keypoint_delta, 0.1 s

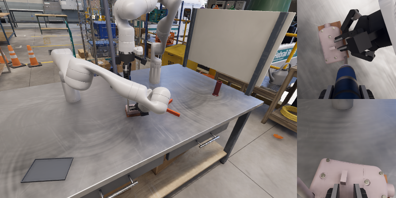R -38 492 721, -32 61 72, 91 -1 41, 19. L -91 318 711, 0 100 -1, 3 -1 -100, 33. Camera 554, 3 52 86, 100 -6 0

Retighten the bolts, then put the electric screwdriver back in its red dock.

R498508501500502500500502500 L500504500500500513500500487
